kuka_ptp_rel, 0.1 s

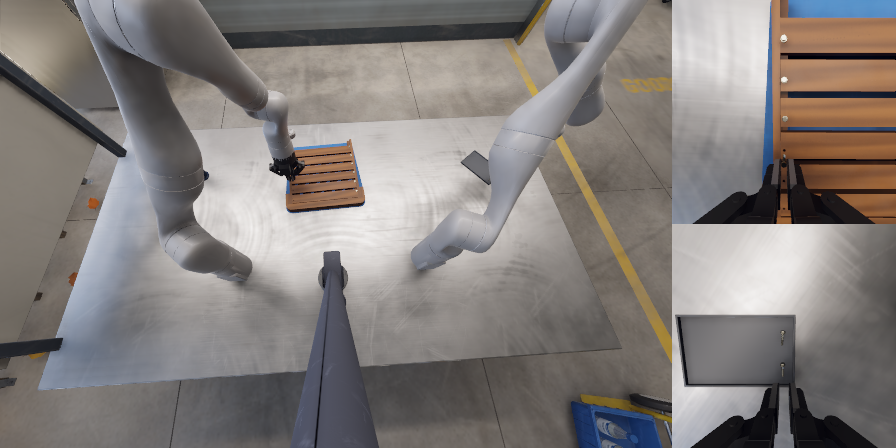R joints -22 42 40 107 -38 45 30, 357 -660 60, 0 0 -100, -80 -60 0, 10. L joints 41 30 15 119 -14 33 -19, 382 140 75, -1 0 -100, 5 -100 0, 6. Camera -104 -3 800, 36 -2 -93, -6 -100 0

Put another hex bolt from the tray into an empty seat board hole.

R: PTP_REL {A1 0.66, A2 0.36, A3 0.30, A4 0.07, A5 0.20, A6 -0.45, A7 -0.57}
R: GRIP(13.0)
L: GRIP(0.0)
